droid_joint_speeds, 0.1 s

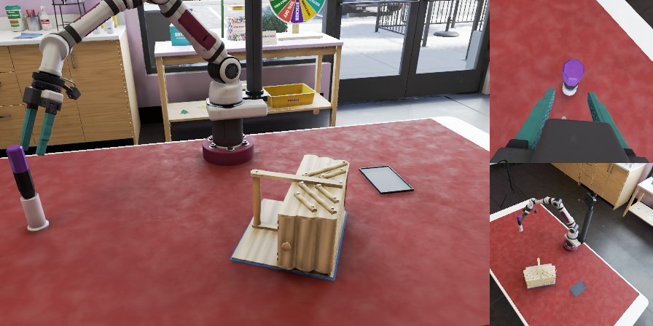R joints 66 35 85 11 41 -50, 272 -495 198, 37 -33 -87, -66 -75 0, 52. Camera 1202 -152 570, -88 15 -45, 18 98 -2

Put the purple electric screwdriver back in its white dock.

done
